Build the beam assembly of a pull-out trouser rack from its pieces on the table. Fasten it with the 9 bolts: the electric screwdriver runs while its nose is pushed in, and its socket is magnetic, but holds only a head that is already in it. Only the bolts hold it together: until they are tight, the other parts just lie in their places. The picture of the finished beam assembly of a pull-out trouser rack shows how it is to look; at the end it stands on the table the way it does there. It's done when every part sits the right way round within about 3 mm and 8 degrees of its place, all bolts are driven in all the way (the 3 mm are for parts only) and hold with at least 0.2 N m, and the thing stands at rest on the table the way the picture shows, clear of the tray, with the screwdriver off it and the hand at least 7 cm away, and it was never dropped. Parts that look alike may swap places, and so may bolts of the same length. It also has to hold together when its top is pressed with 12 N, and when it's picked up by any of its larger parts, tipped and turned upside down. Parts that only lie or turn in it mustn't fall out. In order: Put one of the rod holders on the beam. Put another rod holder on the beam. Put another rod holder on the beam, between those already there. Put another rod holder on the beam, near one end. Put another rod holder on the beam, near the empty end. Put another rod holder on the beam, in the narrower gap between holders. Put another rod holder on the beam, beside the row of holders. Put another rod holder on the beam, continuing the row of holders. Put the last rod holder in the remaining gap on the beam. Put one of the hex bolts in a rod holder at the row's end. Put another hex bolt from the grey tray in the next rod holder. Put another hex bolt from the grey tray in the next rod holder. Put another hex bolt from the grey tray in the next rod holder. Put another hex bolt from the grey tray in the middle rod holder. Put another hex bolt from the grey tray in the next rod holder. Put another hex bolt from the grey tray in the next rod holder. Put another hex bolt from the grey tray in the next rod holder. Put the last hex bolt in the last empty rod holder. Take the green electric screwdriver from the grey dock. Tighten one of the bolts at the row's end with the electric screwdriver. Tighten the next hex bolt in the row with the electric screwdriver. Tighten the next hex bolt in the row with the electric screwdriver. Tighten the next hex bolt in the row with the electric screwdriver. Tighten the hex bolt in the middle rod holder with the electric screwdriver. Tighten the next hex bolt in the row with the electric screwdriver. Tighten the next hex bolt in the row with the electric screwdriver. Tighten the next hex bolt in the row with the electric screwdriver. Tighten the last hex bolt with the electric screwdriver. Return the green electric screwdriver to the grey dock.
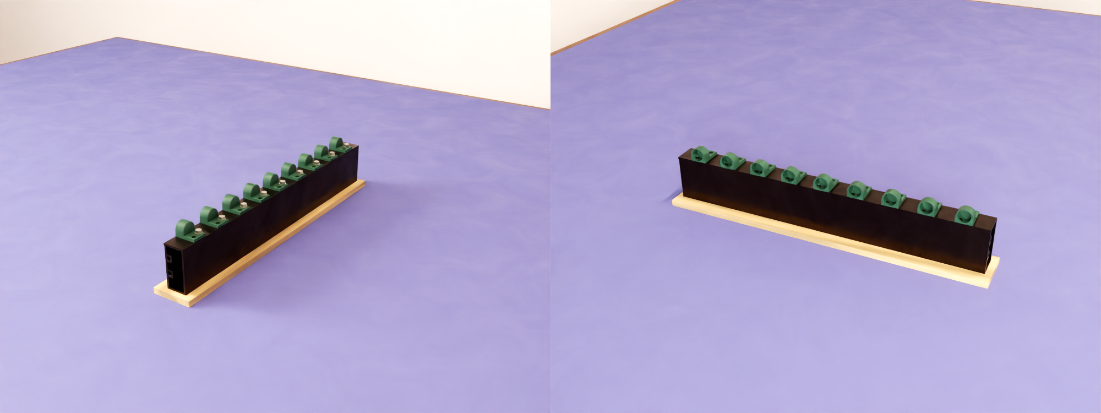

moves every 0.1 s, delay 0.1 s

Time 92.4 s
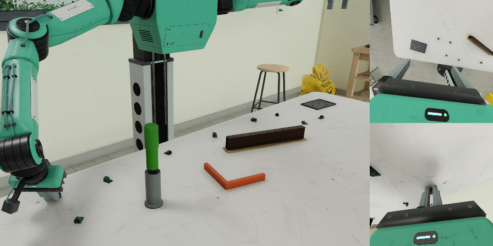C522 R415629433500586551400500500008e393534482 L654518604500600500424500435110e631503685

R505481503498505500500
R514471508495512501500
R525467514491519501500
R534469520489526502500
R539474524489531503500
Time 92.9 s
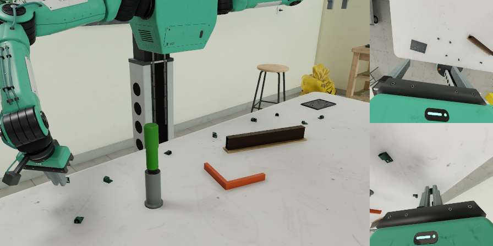C522 R422617436508590542402499520008e383525487 L654518604500600500424500435110e631503685

R542479525489533504500
R542484524490534504500
R542486524492534505500
R542488524494534506500
R543489524495534506500
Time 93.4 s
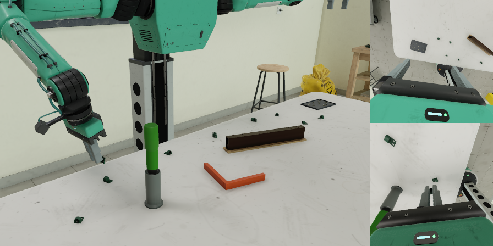C522 R444608449516597517431499572008e372514495 L654518604500600500424500435110e631503685

R543491524496534506500
R543492525497534507500
R543493524498535507500e520516482
R543493523499535506500
R544493523500535506500
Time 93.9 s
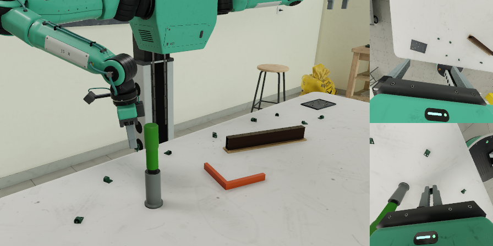C522 R469603462509600501492500600008e380520489 L654518604500600500424500435110e631503685

R544496525501535506500
R544496525501535506500
R543496526502534505500
R542496526503535505500
R542496524503535505500e550520482
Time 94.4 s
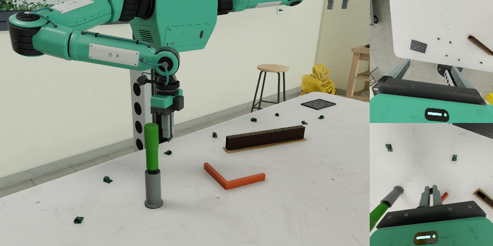C522 R490602474499600501547499588008e396530479 L654518604500600500424500435110e631503685

R542496523504534505500
R542497524506534505500
R542499524507535504500
R541499523507534504500
R541500522509534503500
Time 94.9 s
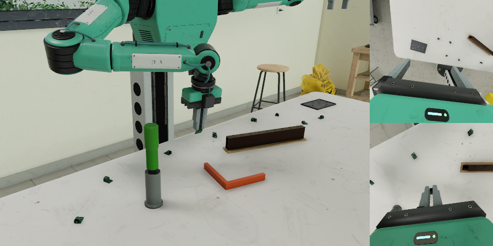C522 R513601486494599513590500543008e421541472 L654518604500600500424500435110e631503685

R541500522510533502500e535515500
R540500523511533501500
R540500523512533499500
R539502522513533498500
R538502521514532496500
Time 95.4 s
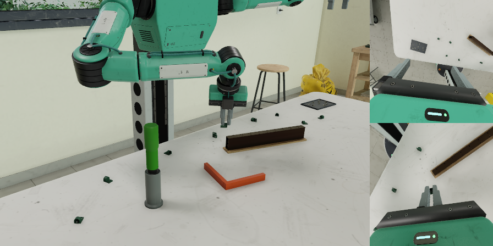C522 R535601497505594534599500485008e438550473 L654518604499600500424500435110e631503685

R537503522515531494500
R537504522515531491500
R536504522515530489500e496524514
R536505521515529487500
R534506520514529484500
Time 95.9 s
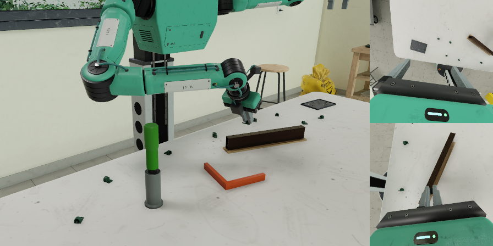C522 R555603509539580546576501435008e441561479 L654518604499600500424500435110e631503685

R533508519513528482500
R530509517512526482500
R525512514509522483500
R518513510506516486500
R510513506503510491500
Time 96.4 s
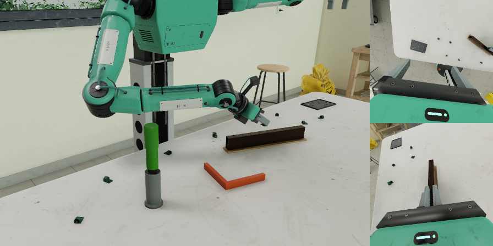C522 R572609518577554534540501408008e436578492 L654518605499600500424500435110e631503685

R504509502501505495500
Re500502502
R499500500
R499499500499500500500
hold
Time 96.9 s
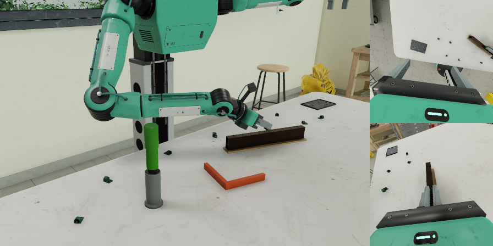C522 R574612519582548530534501406008e435584497 L654518604499600500424500435110e631503685

R498499500
hold
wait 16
R499501500
R498502500
R498503500
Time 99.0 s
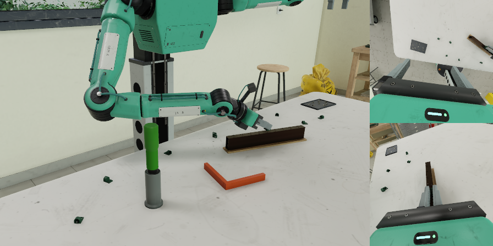C522 R574613518582549530534500406008e435584497 L654518604499600500424500435110e631503685

R498502500
R499502500
R499502500
R499502500
hold
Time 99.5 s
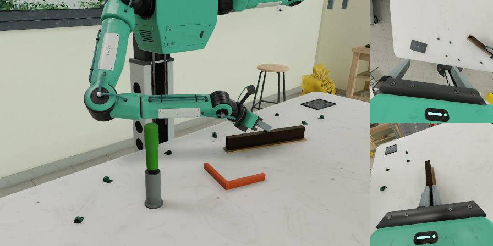C522 R574614518582548530534500406008e435584497 L654518604499600500424500435110e631503685

hold
R498501500
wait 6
R498501500
R498501500500500501514
R498500500500500500507
R497499500
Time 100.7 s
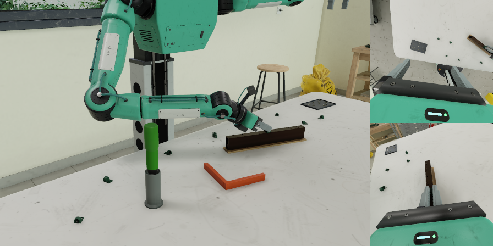C522 R574615518582549530534500406016e435584498 L654518604499600500424500435110e631503685

hold
hold
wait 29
R499498500
R499493500
R499486500
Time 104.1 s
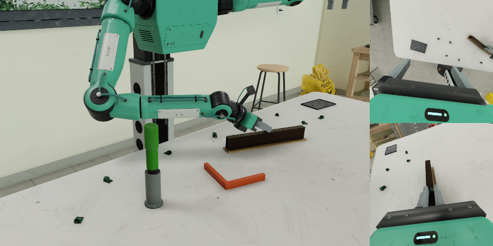C522 R573614518582548530534500406015e435584498 L654518604499600500424500435110e631503685

R497473499500499501500
R494461498499499501500e499486486
R490453494498498501500
R486449490498497501500
R481449485497496502500
